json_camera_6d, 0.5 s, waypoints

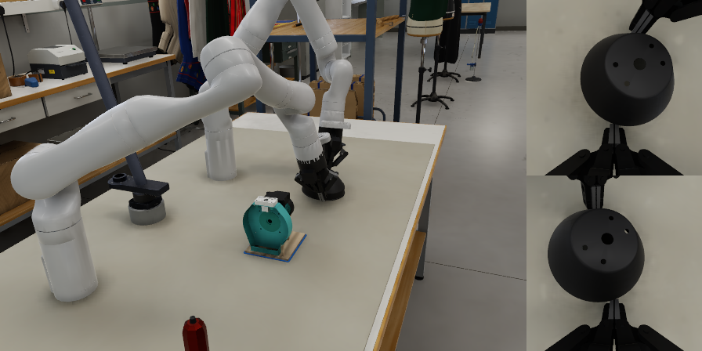R 165 50 1288, 30 76 58, 90 -3 -43, 0. L 199 -13 1431, -9 98 15, -99 -7 -8, 0. Camera 605, -6 -92 -39
{"right": {"position": [0.165, 0.050, 1.288], "rotation": [0.307, -0.647, 0.698, 0.904, -0.031, -0.426], "gripper": 0.000}, "left": {"position": [0.199, -0.013, 1.431], "rotation": [0.066, 0.157, -0.985, -0.994, -0.074, -0.079], "gripper": 0.000}}

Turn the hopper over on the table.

{"right": {"position": [0.153, 0.038, 1.286], "rotation": [0.490, -0.719, 0.493, 0.859, 0.302, -0.414], "gripper": 0.000}, "left": {"position": [0.186, -0.024, 1.430], "rotation": [0.323, 0.054, -0.945, -0.904, -0.278, -0.325], "gripper": 0.000}}
